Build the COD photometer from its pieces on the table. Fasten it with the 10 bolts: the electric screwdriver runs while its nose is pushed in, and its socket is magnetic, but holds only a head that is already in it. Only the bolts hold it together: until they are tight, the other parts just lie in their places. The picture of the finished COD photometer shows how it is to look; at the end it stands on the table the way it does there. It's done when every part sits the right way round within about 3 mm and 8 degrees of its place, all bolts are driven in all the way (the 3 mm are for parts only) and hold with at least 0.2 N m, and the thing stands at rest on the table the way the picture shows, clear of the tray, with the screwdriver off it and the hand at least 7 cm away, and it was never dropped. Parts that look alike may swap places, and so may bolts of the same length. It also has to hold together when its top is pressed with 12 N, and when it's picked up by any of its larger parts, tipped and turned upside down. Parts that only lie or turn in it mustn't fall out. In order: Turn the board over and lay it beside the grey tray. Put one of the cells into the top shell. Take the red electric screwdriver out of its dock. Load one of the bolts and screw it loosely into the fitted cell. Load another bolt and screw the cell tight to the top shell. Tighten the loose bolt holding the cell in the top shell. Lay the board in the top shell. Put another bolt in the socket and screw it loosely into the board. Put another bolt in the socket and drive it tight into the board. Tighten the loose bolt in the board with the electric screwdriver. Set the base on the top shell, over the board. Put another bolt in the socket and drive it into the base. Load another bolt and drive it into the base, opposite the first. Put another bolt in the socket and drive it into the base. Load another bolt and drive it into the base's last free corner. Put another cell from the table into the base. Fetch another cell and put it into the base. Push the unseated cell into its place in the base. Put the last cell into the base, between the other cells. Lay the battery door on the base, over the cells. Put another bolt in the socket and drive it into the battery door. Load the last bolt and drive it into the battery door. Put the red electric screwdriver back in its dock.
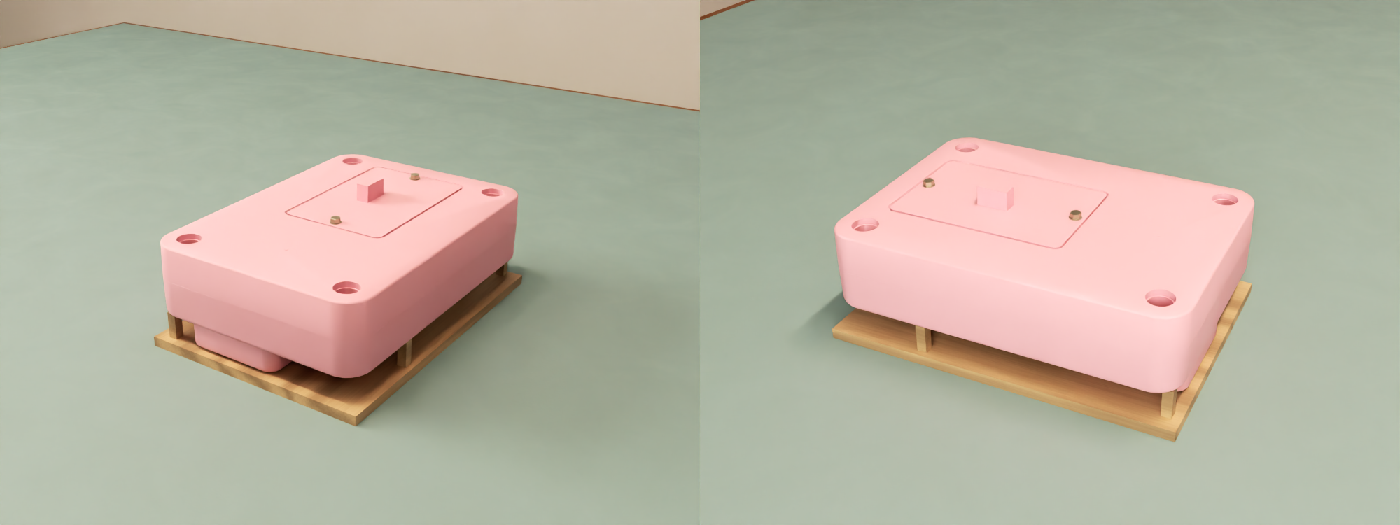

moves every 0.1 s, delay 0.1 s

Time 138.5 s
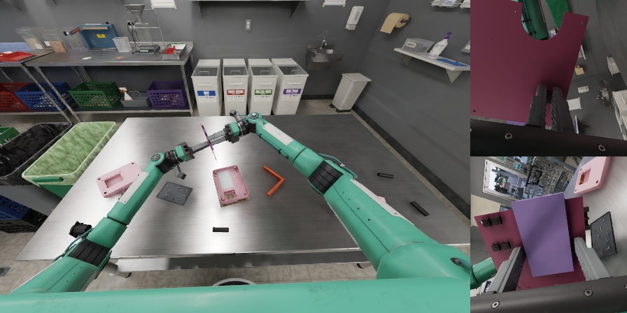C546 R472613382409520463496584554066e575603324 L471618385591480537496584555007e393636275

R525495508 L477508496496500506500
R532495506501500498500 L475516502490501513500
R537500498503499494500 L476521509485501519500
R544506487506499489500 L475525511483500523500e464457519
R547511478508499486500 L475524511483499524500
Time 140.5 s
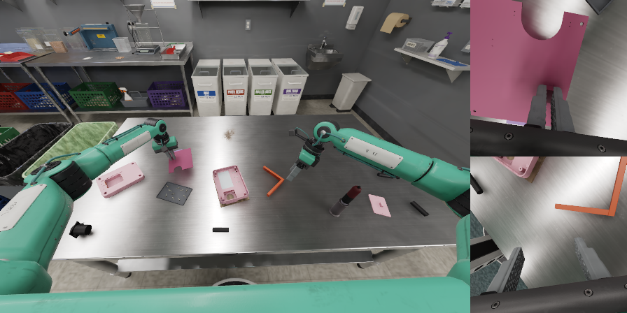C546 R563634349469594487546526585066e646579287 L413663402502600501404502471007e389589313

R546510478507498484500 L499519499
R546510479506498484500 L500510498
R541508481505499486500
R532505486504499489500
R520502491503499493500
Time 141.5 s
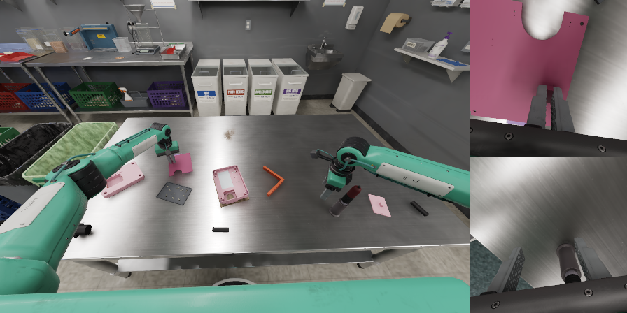C546 R589640338500600500547500588066e655573272 L412670403499600500404499471007e392591314

hold
hold
L500499499
L500502499
L501506499
L501508499
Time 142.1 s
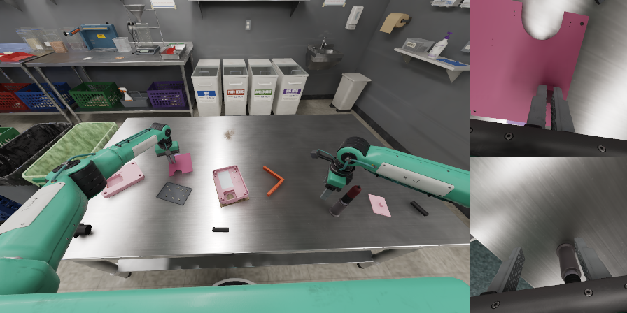C546 R590640338500600500547500588066e655573272 L412671403499600500404499471007e393592314

L501507499
L500504499
L500501499500500500514
L500499499500500500511
Le503497503
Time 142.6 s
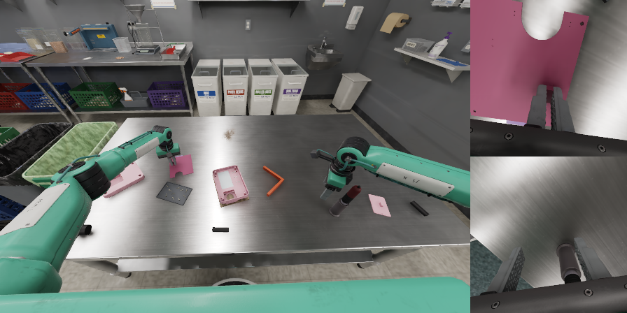C546 R589640338500600500547500588066e655573272 L413674403499600500404499471021e395593315

hold
hold
L500499498
hold
hold
hold
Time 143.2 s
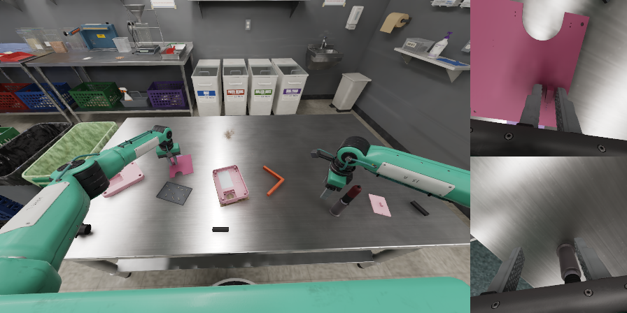C546 R589640338500600500547500588066e655573272 L413673403499600500404499471018e394592315

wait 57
L500492498
L500481498500500500503
L495475492500503502500
L489479482500509504506
L483486473499514506500
L480493469498518507505
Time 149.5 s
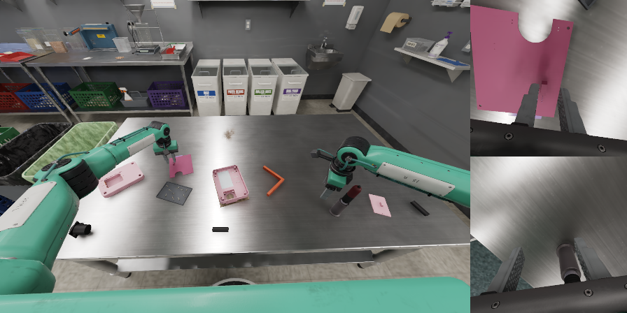C546 R589640338500600500547500588066e655573272 L410665398495600500402495479025e383588310

L478497467497519508500
L478499465496520509504e476491483
L478498464496520509500
L478497464495519509505
L477497464495519508500
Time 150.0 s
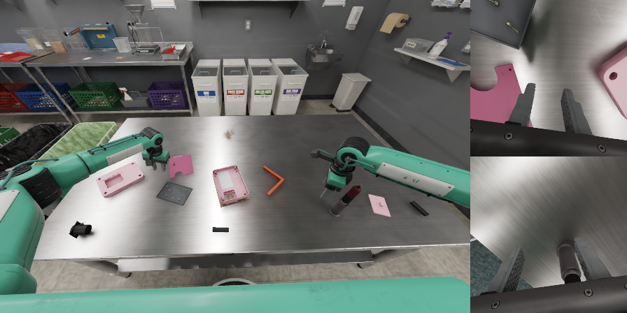C546 R590640338500600500547500588066e655574272 L399664381480598499403480514039e369584300

L477497465494519508505
L475496464493519509500
L476496463493518509504
L477496462492518508500e482489481
L477496462492518508505
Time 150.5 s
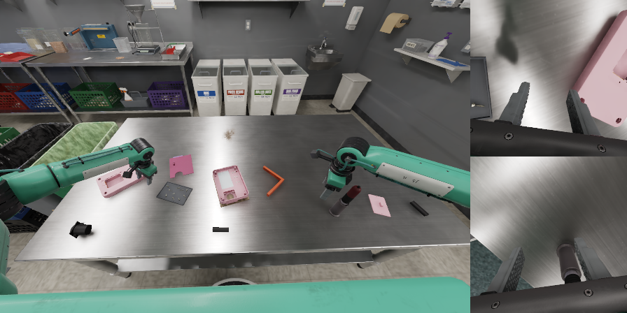C546 R590640338500600500547500588066e655574272 L387662362464593498418469548048e358579288

L477496464491517508500
L479497466490517508500
L479497467490517509500
L476495466490517509500
L476495465489517508500
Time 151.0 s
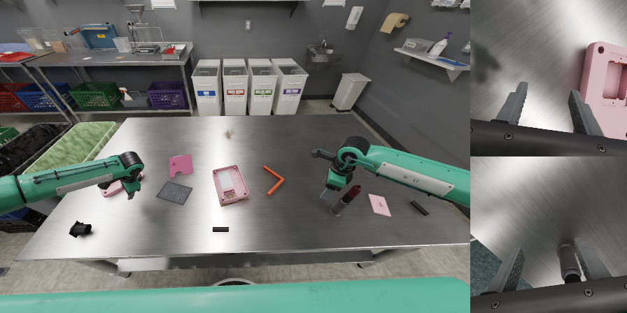C546 R590640338500600500547500588066e655573272 L375660344450586497443469576053e350574277

L477497464488516508505e490491481
L479498464488516508500
L479497464488515509500
L479497463487515509497
L478496464486515508500
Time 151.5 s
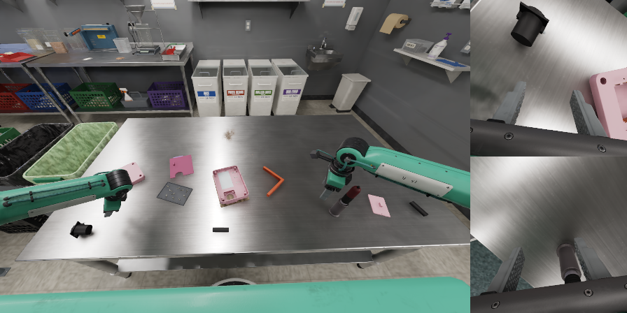C546 R590641338500600500547500588066e655574273 L364660326436577496472482594058e345572265

L478498465486514507500
L480502469488512507500
L486509478491508506500
L493516490
L498515498
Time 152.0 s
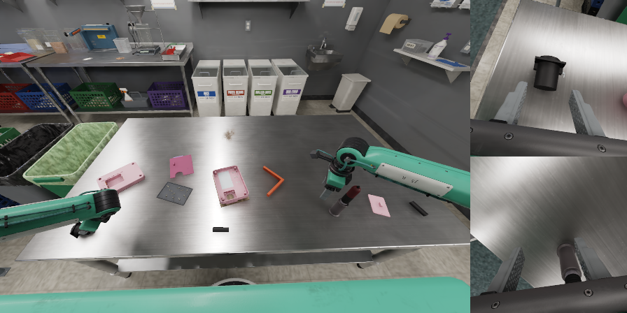C546 R590641338500600500547500588066e655574273 L354662311427568495494500600055e342571259

hold
hold
L500499498
hold
hold
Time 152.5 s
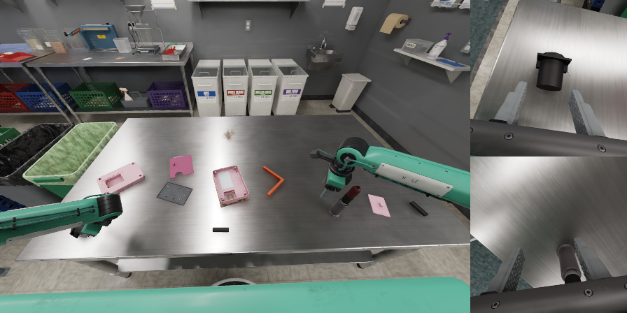C546 R590641338500600500547500588066e655574273 L354665311427568495494500600055e343572259

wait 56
L500500499
L495505500
L489510501
L487514501
L487514500
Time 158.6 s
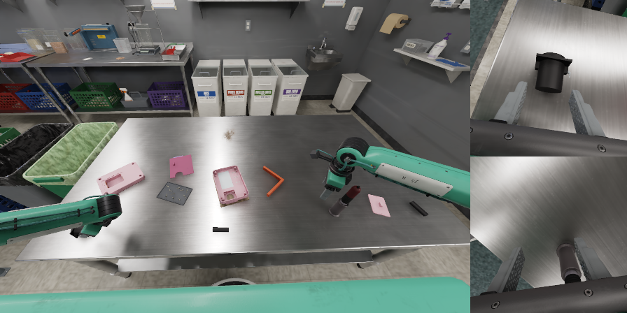C546 R590641338500600500547500588066e655574273 L351668312427568495493500600055e343573260

L488513499
L490510498
L494505498
hold
hold
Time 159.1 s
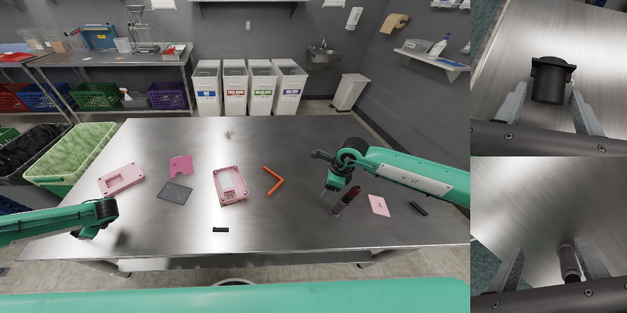C546 R590641338500600500547500588066e655574273 L346673311427568495493500600055e343574259

L500499499500501500470
hold
hold
hold
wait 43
L500497499
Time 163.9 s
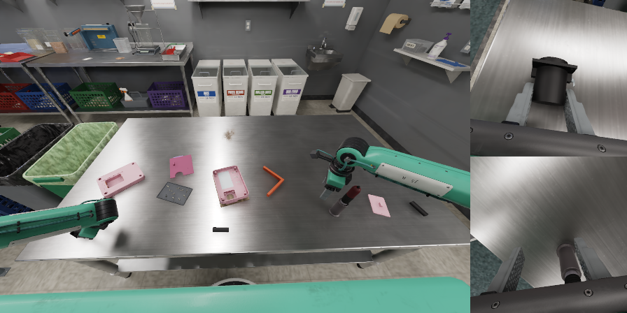C546 R590641338500600500547500588066e655574273 L346673311427568496494500600038e343574259

L501488499e498493499
L503478500501499500500
L510476502505495500500
L517481503510491500500
L523488505514488501500
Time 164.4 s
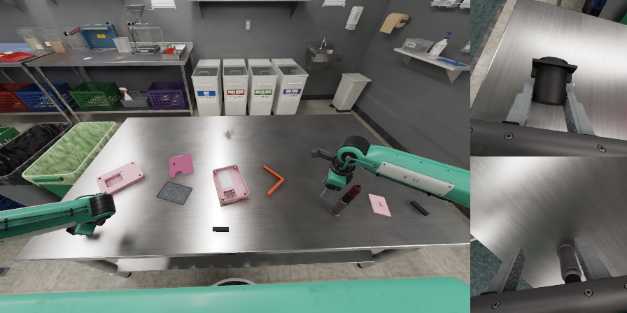C546 R590639338500600500547500588066e655573273 L350664312427569496488493599038e342570258

L526493506516486501500
L529496507517485500500
L530496506517485500500
L531496507517486500500
L530496507517486500500
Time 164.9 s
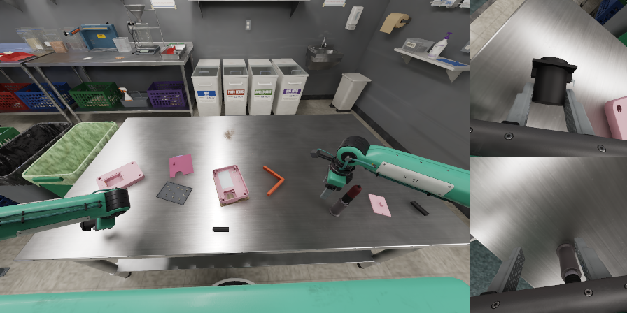C546 R590640338500600500547500588066e655573273 L365661316428569498464464586038e345574265

L531495508518486499500
L533494508518486499500e510508520
L534494507518486499500
L535494508518487498500
L536494508518487498500
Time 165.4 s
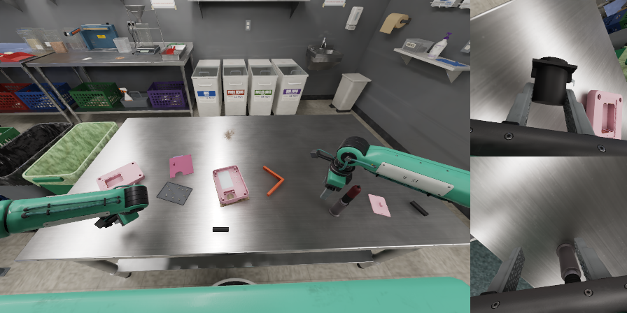C546 R590640338500600500547500588066e655574273 L382659320429570503444441559038e350580275

L536494509518487498500
L538495509518488497500
L541496510519488496500e519514523
L542496510519488495500
L542494511519489495500
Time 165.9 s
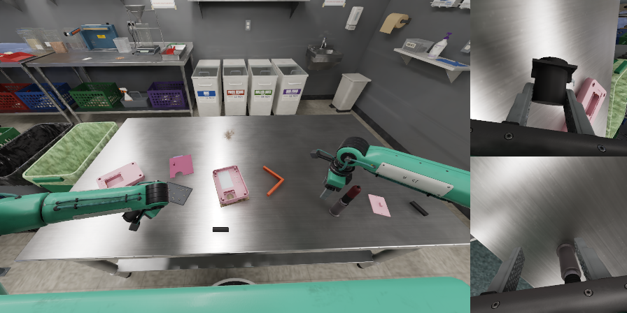C546 R590641338500600500547500588066e655574273 L403658326432572511431431522038e359588286

L543494511519490494500e524507529
L545494512519490494500e528494537
L548493514519491493500e532487541
L550493514519492492500e536485541
L552494514519493491500e539483540
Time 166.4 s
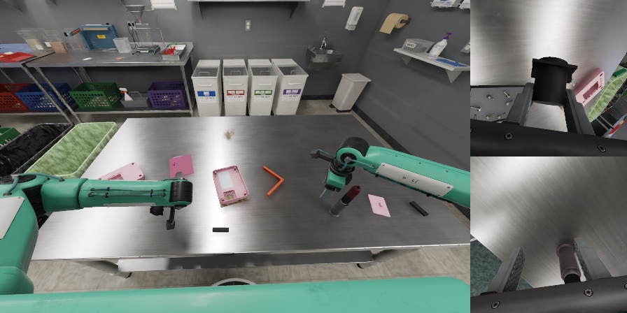C546 R589640338500600500547500588066e655574272 L427654333437574525422438486038e374586304

L552494514518494490500e542481538
L552494514518495489500e543481534
L553495514517497488500e543483530
L554493514517499488500e542487525
L554493514516501488500
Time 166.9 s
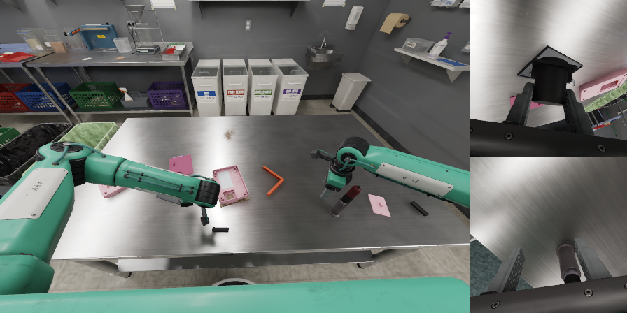C546 R589640338500600500547500588066e655573272 L455651341449573545415462464038e396577321

L555495514515503489500e537507513
L554499515514504489500
L556502516514506489500e537511509
L554505516514507489500
L547510512512508491500e532512504
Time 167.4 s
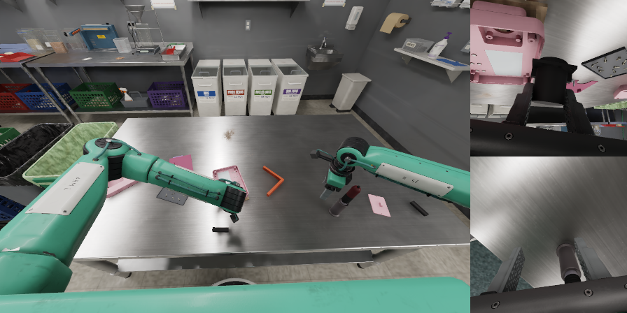C546 R589640338500600500547500588066e654574272 L484651350467567566407490464038e416582326

L538514507509507493500
L521518503506505496500
L506519500
L498512499
L498505499
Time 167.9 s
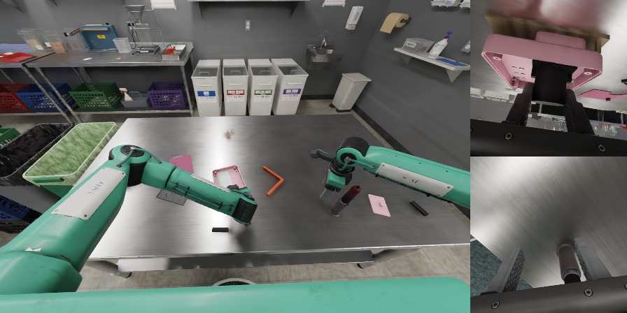C546 R589641338500600500547500588066e654574272 L494660352476563574404499470038e423589326

hold
hold
hold
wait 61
L498500499e500497501
L496501500499500499500
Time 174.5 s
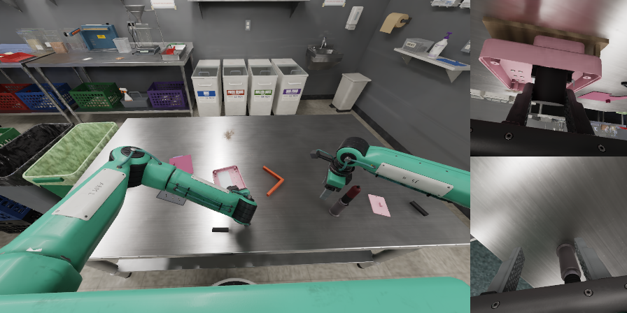C546 R589641338500600500547500588066e654574272 L494660352476563574404499470038e423589326

L496501500
L497503500
L499506500
L499509500
L499507499
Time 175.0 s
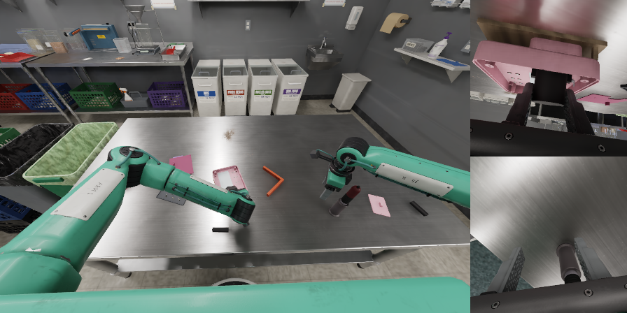C546 R589641338500600500547500588066e654574272 L493663352477564573404499470038e422590325

hold
hold
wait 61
L500499499
hold
hold
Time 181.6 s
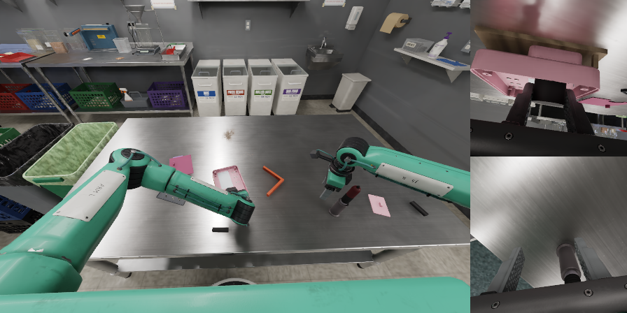C546 R589641338500600500547500588066e654574272 L493664352477564574404499470038e422591325

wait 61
L500500499501501500500
L500502499
L499503498500501500500
L499501499
hold
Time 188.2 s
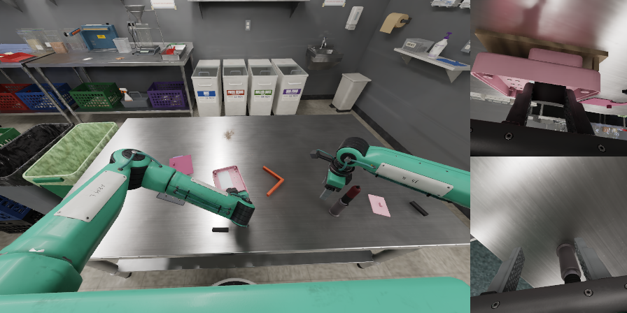C546 R589641338500600500547500588066e654574273 L494665352478563574404499472038e423591325

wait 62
L499501499500500500514
L499501499500500500507
hold
hold
hold
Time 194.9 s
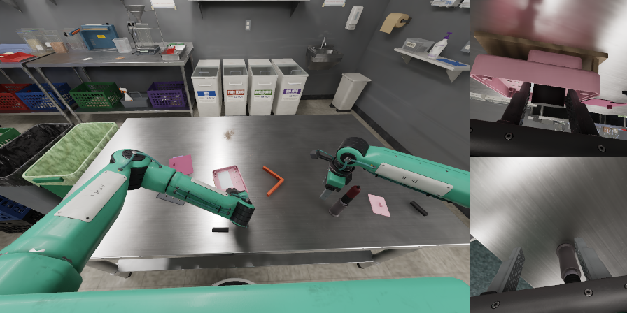C546 R589641338500600500547500588066e654574272 L494665352477563574404499472045e423591325

hold
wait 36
R502494498500505500500 L499492499
R506486497500514500503 L499482499e497488504
R510475496500523500500 L494476498499500499500
R512468496500531500492 L486475497496500498500
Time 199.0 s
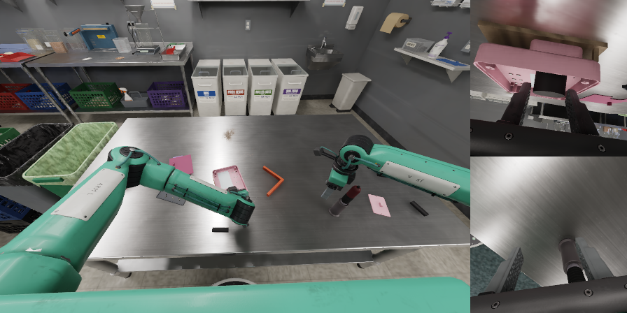C546 R592635337500600499563501578069e655571270 L493659352478564574404499472045e421587326

R513464496500535500500 L474480494493499497500e466482498
R513463496500537499492 L461486491490499496500
R514471496500537499500 L454491489488499495500e445483486
R514482496500537500500 L451492490487499495500
R514490496500537500500 L451493490487499496500e444481477
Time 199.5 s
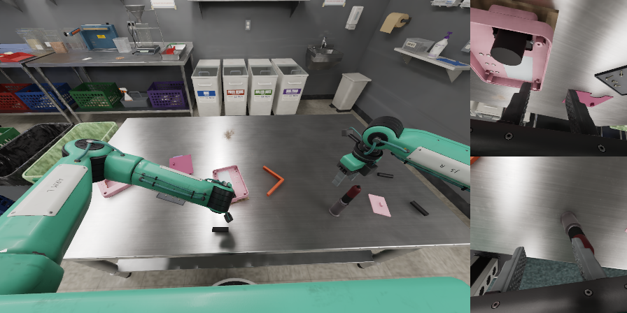C546 R600620336500600500597500523060e659566263 L474652348482577561404501471045e396578321

R514494495499538500497 L451491489487498496500
R513495495500537500507 L452490488487498495500e448479470
R513496496500537500500e503495491 L452491487487498495500
R514495496500537500500 L452492488487499495500
R515494496500537500500 L451493490487499496500
